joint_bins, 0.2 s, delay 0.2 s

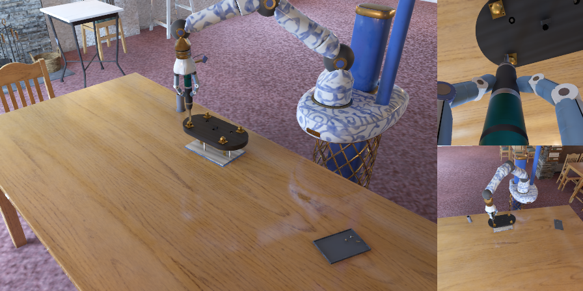R joints 52 48 13 65 -11 71 -88, 459 -407 253, -5 3 -100, 66 75 -1, 22, tips 0 -26 145, 16 7 145, -12 6 145. Torso joints 596. Base. Camera 1382 713 933, -59 -60 -54, -72 70 0

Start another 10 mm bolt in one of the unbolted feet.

127 128 128 127 128 129 128 12 128 128 128 128 128 128 128 128 128 128 128 128 128
